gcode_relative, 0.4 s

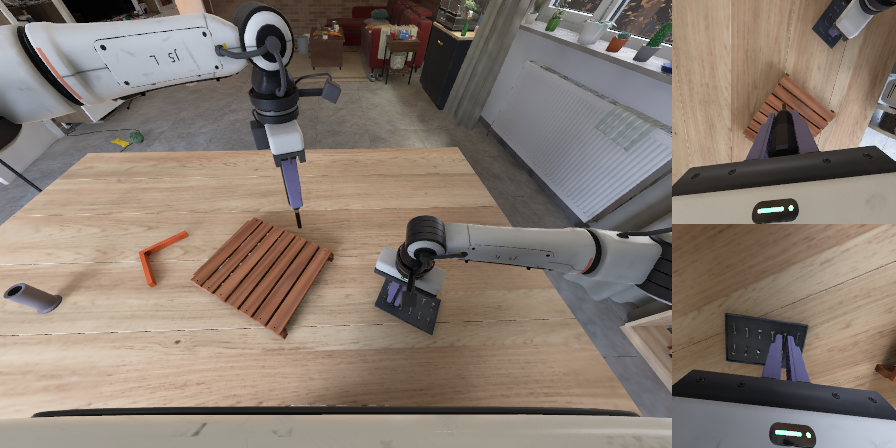R 370 -150 20, 0 0 -100, 48 88 0, 8. L 495 87 258, -1 -1 -100, -95 -31 1, 29. Base. Head 0 50. Camera 147 0 581, 64 0 -77, 0 -100 0

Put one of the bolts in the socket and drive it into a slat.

T1 G91 G1 X1.1 Y0.2 Z-3.8 A0.0 B0.0 C0.0 S9.1
T2 G91 G1 X0.0 Y0.0 Z0.0 A0.0 B0.0 C0.0 S0.0
